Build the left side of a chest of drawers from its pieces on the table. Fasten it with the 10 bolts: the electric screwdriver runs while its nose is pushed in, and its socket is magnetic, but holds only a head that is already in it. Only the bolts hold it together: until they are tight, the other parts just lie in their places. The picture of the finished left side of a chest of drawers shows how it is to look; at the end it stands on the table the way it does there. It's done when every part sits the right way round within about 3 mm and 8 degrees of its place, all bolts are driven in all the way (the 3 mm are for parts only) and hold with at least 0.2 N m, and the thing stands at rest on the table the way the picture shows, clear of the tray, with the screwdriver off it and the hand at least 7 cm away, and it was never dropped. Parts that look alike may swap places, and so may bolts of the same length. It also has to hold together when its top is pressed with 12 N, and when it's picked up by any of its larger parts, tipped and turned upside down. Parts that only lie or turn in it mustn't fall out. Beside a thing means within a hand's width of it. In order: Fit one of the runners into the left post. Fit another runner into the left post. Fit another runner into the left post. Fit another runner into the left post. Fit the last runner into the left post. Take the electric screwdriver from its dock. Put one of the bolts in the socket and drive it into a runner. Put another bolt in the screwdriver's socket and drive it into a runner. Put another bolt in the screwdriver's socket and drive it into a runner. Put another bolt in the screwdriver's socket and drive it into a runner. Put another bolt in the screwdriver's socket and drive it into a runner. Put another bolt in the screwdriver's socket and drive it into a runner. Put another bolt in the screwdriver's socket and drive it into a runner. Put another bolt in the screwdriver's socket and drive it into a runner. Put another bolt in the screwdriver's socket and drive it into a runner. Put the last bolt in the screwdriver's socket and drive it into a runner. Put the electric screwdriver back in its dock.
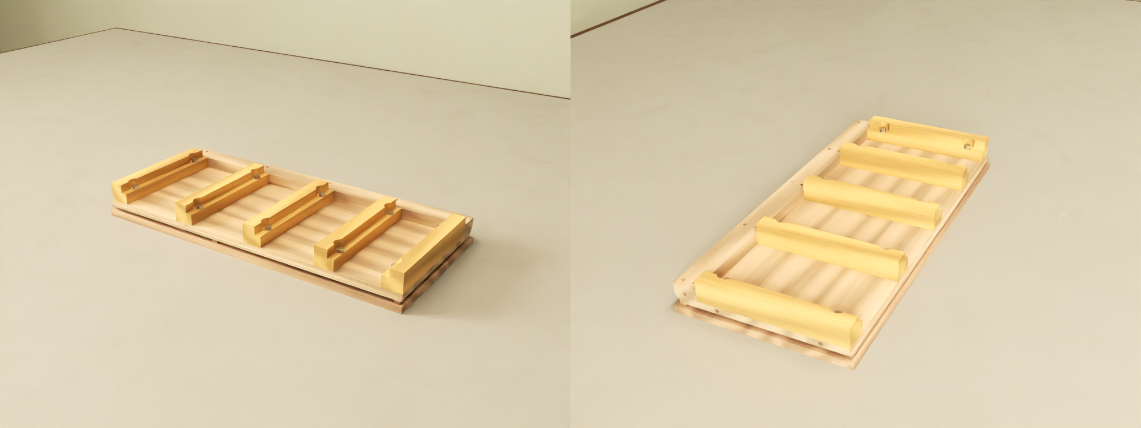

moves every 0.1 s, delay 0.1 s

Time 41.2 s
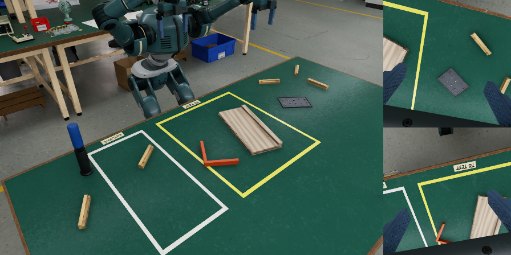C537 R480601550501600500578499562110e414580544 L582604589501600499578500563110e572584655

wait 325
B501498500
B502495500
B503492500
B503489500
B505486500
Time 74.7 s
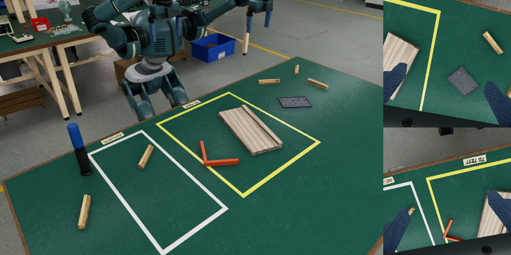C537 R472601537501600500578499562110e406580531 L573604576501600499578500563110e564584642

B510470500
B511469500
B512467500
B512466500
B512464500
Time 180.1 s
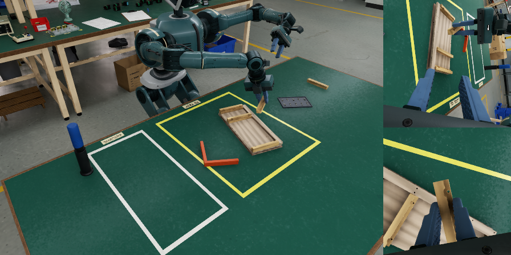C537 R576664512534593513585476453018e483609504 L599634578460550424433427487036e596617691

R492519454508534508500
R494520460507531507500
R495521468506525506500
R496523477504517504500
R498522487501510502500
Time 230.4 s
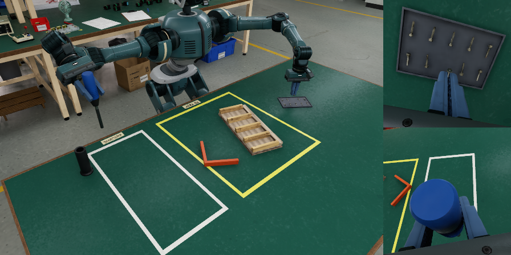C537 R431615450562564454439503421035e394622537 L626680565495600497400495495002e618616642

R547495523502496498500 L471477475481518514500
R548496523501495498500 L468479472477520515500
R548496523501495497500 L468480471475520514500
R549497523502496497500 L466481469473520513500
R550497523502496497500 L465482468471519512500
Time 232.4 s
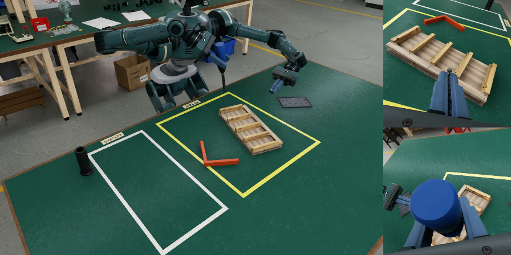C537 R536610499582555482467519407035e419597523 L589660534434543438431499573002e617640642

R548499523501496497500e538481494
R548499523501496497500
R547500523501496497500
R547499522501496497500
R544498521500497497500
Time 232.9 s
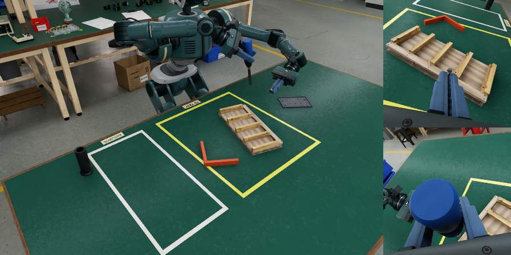C537 R565610513586551491477523405035e445587519 L589660533434543438431499573002e617639642

R540499518500497497500e537491504
R533499514
R522499509500499499500
R512499505500499499500
hold
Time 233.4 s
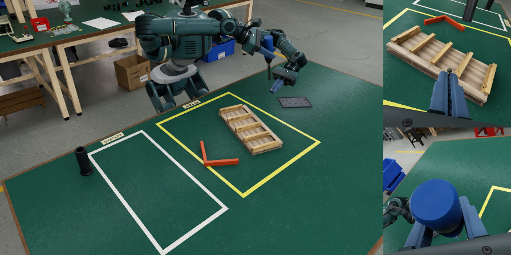C537 R583611521587549495481524405035e460584521 L589660534434543438431499573002e617639642

hold
hold
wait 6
R500499501
R500501501500498499500
R501503502499494499500
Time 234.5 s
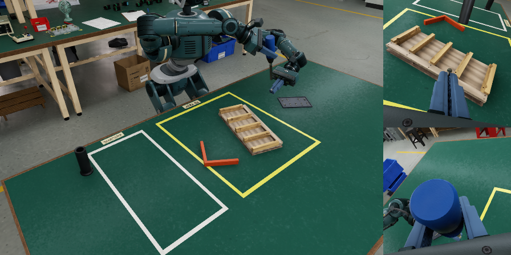C537 R584610522588548496482524405035e460585520 L589660534434543438431499573002e617639642

R502507503498489498500
R502510505497484496500
R502514506496483495500
R503515506497484495500
R503514505498489497500
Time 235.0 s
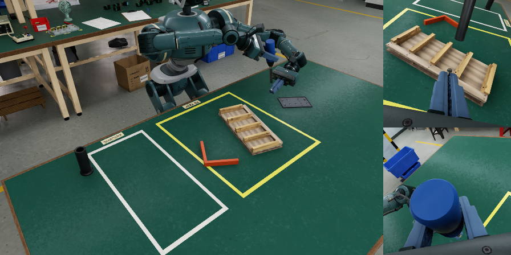C537 R585616524589543516508519402035e461603513 L589660533435543438431499573002e617639642

R503514504499495498500
R502510504499498499500
R501507503
hold
L499499500
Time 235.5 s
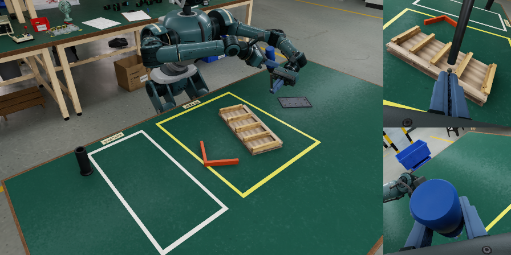C537 R586622526588541522516517403035e462608512 L589660534434543438431499573002e617639642

hold
hold
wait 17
R500500500
R500502501
R500503501
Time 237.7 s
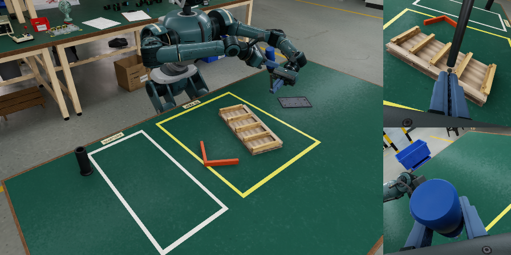C537 R586622526588541522516517403035e463608512 L589659534434543438431499573002e617639642

R500503501
R500502501
hold
hold
hold
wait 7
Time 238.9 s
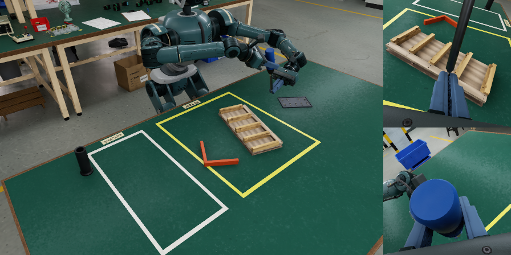C537 R586624526589541522516517403035e463608512 L589660534434544438431499573002e617639642

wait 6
R499500501
hold
R499500501
R498500500
hold
hold
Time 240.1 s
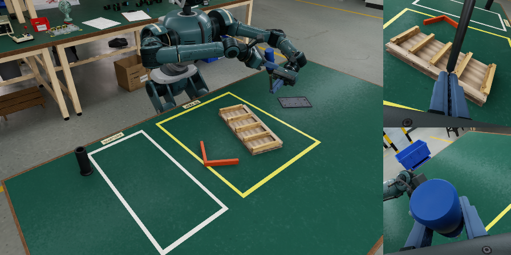C537 R586624526589540522516517403035e462608512 L589660534434544438431499573002e617639642

R501500501
hold
R502502500
R502504500
R502505501 L500499500
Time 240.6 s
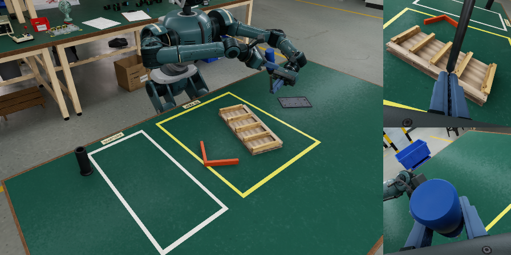C537 R586624526588541522516518403035e463608512 L589660534435544438431499572002e617639642

R502506502
R501506502
R501505502
hold
hold
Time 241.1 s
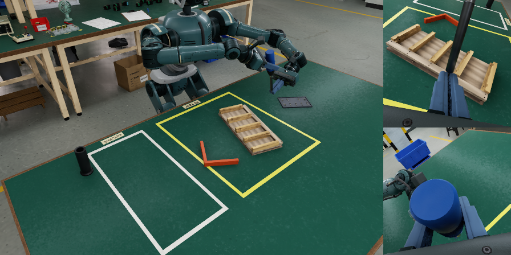C537 R587626527589541522516517403035e463609512 L589660534435544438431499572001e617639642

R500501501
R500498500
R500498500
L499497500499500501500
hold
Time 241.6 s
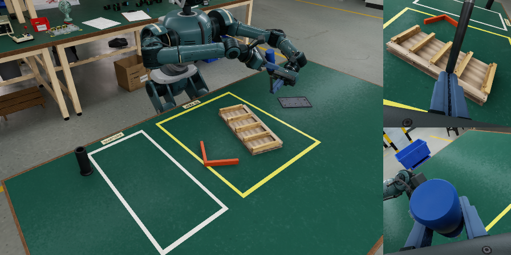C537 R587625526588541522516517403035e463608512 L589660534435544438431499572001e617639642

hold
R500501500
hold
hold
hold
hold
hold
hold
hold
hold
L500499500
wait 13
L500499500500500500514
L500499500500500500513
hold
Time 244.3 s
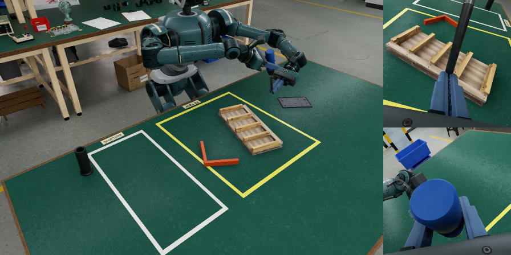C537 R587625526588541522516517403035e463609512 L589660534435544438431499572006e617639642

L499500500
L500501501
L502500502
R498498501499499500500 L506497505
R494499504498498501500 L511494509
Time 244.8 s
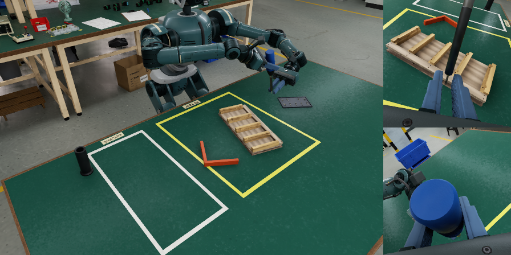C537 R587625527588541522516517403035e463609512 L589659534434543438431499573014e617639642

R487502509496496503500 L516494513504499499500
R480505515494493505500 L521497515510497497500
R473508519492489507500 L527503515518494495500
R468512522490487507500 L532509514525491493500
R466517523490486507500e483497500 L535514514529488490500
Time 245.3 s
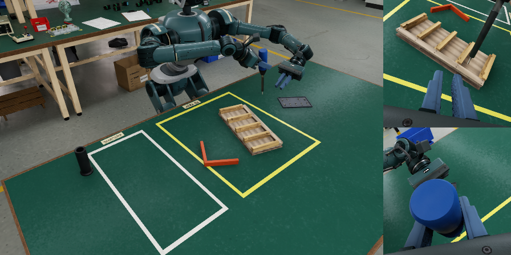C537 R578628533582550527526510404035e458607511 L599658540440555442427492568014e619633645

R467521522491487507500 L536517514530486489500
R473522518493489506500 L538520514530484487500
R483522512496492504500 L538522514529483486500
R491521507498495502500 L538523514527482485500
R496518503499498501500 L536525514524481483500
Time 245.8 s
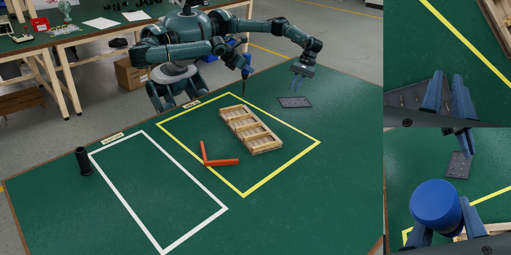C537 R563639543569563535545500411035e451608511 L620667547469590471409480536014e617620636

R499513501 L532527514521483484500
R500509500 L525527511516487487500
L517525507510492491500
R500501500 L509523503505496495500
L503518501502498498500
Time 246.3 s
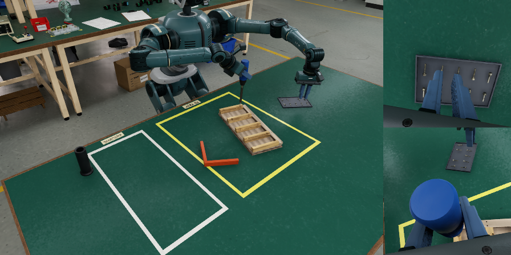C537 R562646544568564536547500412035e451611511 L635682553498600500400498504014e613619625

L500511500
L499506499
hold
hold
hold
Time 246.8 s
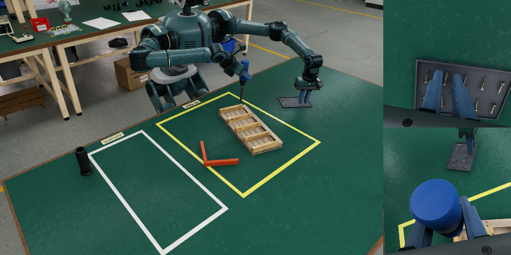C537 R562646544568564536547500412035e451611511 L636687553499600501400499503014e612622623

hold
hold
hold
hold
hold
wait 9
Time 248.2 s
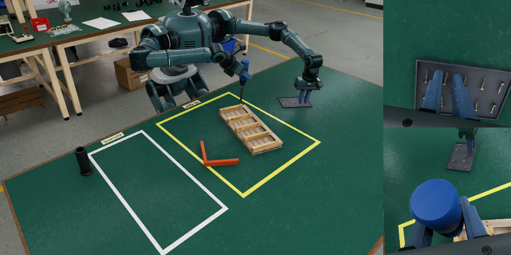C537 R562646544568564536547500412035e451611511 L636687553499600501400499503014e612622623

hold
hold
hold
hold
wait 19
R500500500 L500501500
